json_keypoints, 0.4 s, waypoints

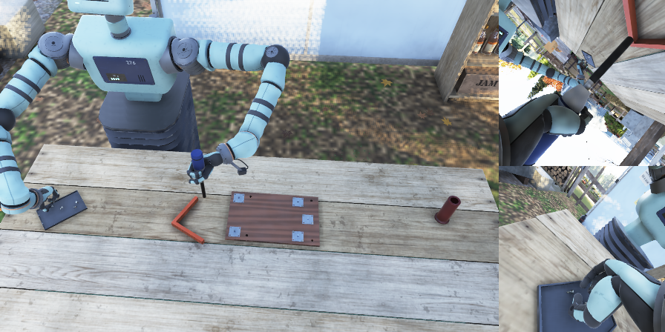R 500 -222 779, 0 0 -100, -99 16 0, 5, tips 15 27 90, 15 53 92, 5 36 62. L 541 302 1012, 94 -33 -7, 34 94 11, 0, tips 31 -55 86, 16 -30 60, 5 -28 60. Base. Camera 1201 517 1905, -63 -5 -77, -7 100 0
{"right": {"points": [500.1, -221.8, 899.0, 512.4, -223.6, 778.9, 487.3, -219.7, 779.0], "thumb": [14.7, 26.6, 90.3], "index": [14.9, 52.6, 91.6], "middle": [5.4, 36.5, 62.2]}, "left": {"points": [428.4, 341.2, 1021.1, 544.8, 311.1, 1013.4, 538.1, 292.4, 1011.2], "thumb": [30.7, -54.9, 85.5], "index": [16.4, -29.6, 59.9], "middle": [5.0, -28.4, 59.7]}, "base": [0.0, 0.0, 0.000]}

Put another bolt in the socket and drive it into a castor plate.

{"right": {"points": [499.2, -229.8, 889.5, 511.8, -230.9, 769.5, 486.5, -227.1, 769.5], "thumb": [14.8, 26.0, 90.4], "index": [14.9, 52.0, 91.8], "middle": [5.2, 35.7, 61.0]}, "left": {"points": [422.6, 276.2, 1027.4, 526.0, 215.0, 1019.3, 514.4, 198.9, 1017.2], "thumb": [28.5, -61.9, 80.6], "index": [18.1, -36.6, 43.0], "middle": [4.0, -37.4, 46.7]}, "base": [0.0, -0.3, 0.000]}
